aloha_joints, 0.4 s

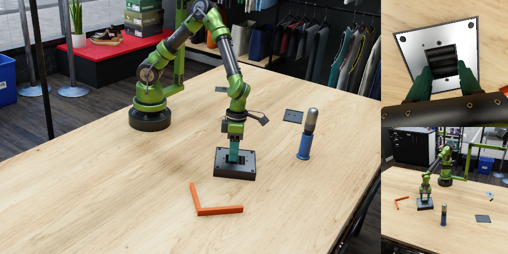R joints -27 35 -42 108 16 51 107, 419 -53 53, 7 -6 -100, 50 -86 8, 48. Camera 931 -1023 732, -51 72 -48, 80 60 5
[-0.471, 0.618, -0.725, 1.879, 0.278, 0.893, 1.865, 0.51]

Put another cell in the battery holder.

[-0.425, 0.630, -0.697, 1.850, 0.281, 0.951, 1.822, 0.40]
